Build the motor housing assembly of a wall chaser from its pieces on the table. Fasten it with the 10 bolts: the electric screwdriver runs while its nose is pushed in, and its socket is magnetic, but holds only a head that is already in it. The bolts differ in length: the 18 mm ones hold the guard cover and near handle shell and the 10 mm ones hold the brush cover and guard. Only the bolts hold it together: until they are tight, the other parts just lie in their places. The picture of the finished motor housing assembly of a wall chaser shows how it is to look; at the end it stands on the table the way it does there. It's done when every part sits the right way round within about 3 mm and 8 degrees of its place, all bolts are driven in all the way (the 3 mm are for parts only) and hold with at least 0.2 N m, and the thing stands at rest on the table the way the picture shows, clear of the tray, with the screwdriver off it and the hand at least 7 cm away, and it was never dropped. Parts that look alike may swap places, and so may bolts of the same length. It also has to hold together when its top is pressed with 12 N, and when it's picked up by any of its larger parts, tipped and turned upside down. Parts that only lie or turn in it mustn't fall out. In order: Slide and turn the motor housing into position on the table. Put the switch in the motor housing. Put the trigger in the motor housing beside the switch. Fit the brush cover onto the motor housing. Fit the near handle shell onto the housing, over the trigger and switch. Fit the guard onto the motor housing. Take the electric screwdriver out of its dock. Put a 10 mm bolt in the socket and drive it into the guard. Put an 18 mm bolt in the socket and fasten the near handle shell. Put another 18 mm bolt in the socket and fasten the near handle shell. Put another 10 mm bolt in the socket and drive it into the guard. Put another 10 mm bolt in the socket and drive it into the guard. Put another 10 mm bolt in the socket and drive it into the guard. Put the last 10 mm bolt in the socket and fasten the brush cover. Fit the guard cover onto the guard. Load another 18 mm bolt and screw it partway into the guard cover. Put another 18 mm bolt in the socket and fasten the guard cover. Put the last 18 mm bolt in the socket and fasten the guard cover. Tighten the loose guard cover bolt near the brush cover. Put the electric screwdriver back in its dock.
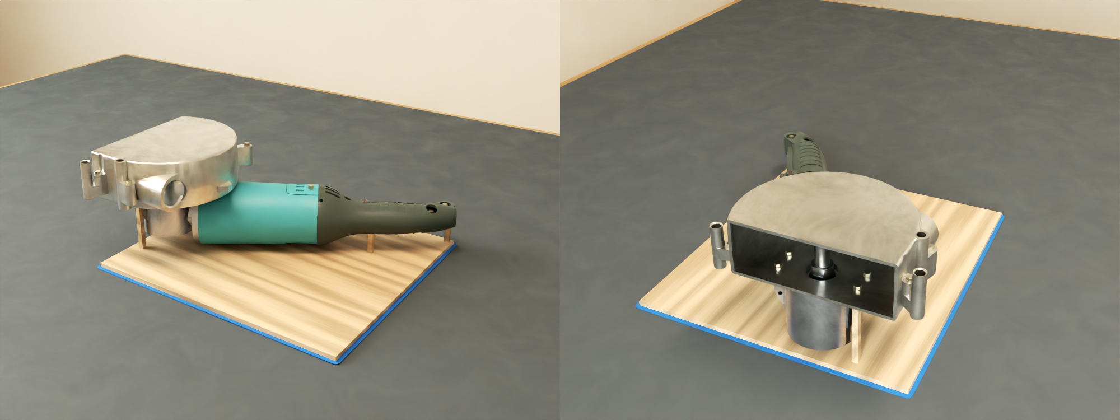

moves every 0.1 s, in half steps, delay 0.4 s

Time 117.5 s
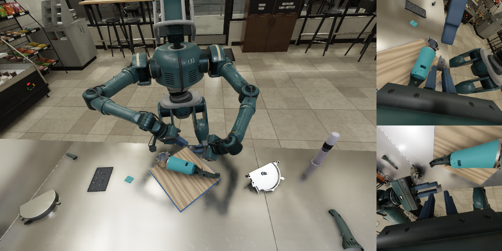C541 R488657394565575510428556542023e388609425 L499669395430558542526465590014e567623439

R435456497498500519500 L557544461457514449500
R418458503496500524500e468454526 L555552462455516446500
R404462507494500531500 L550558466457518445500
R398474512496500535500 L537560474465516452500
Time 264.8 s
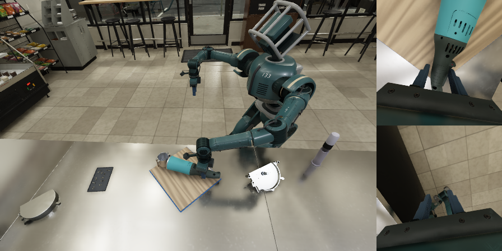C541 R503675531501600500514500599040e531629600 L511703384505600504533495594046e582632383

hold
hold
hold
hold
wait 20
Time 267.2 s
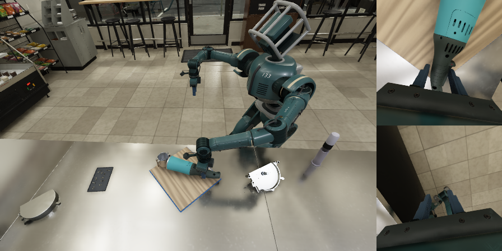C541 R503675531501600500514500599040e531629600 L511703384505600504533495594046e582632383

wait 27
L499498498
L499492498
L499482498
L499470498
L505460496
L516452492501498502500
L536452488505492502503
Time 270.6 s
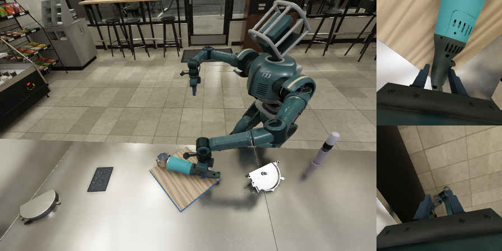C541 R503675531502600500514500599040e531629600 L511702384505600504533495594046e582632383

L558456482512484501500
L576462478516476501496
L588470477521470502500
L597478477524466500500
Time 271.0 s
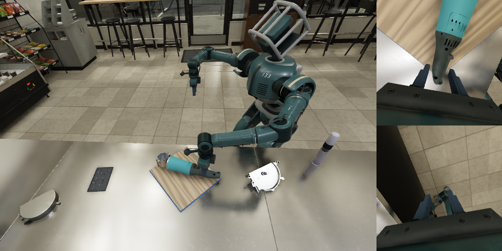C541 R503675531502600500514500599040e531629600 L514694383504600504532495594046e585628381

L605482480528466498500
L610484480530464497500
L609490479529464496500
L606494478529466496495
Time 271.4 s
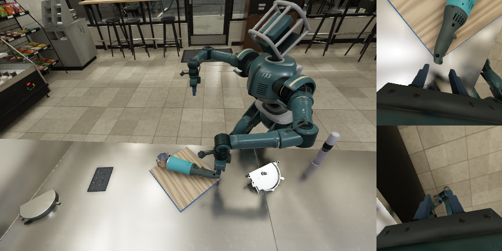C541 R503675531502600500514500599040e531629600 L530686378500599517515483597049e602625371

L605494478530466493500
L604498481529468491500
L602502482526472490500
L593508486521478493500
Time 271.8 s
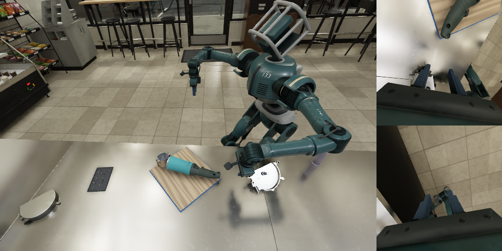C541 R503675531502600500514500599040e531629600 L553683374495593536489464593041e627627366

L583514493515486495500
L564520499509492496500
L541528508
L521530512
